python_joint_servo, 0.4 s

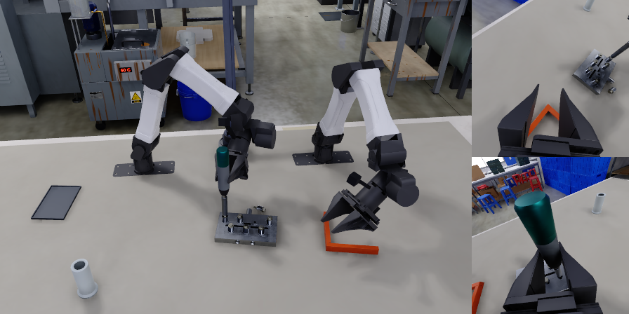R joints 67 18 106 53 158 -93, 353 -51 172, 86 -34 -37, -37 -93 0, 30. L joints -8 20 107 37 42 111, 481 201 110, 29 -72 -64, -93 -37 -1, 40. Camera 1211 -80 847, -81 6 -58, 8 100 -1
right.servo_j([1.176, 0.311, 1.858, 0.933, 2.760, -1.615])
right.gripper.move(0.030)
left.servo_j([-0.136, 0.351, 1.860, 0.639, 0.726, 1.941])
left.gripper.move(0.040)

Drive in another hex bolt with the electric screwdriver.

right.servo_j([1.173, 0.291, 1.863, 0.934, 2.737, -1.611])
right.gripper.move(0.020)
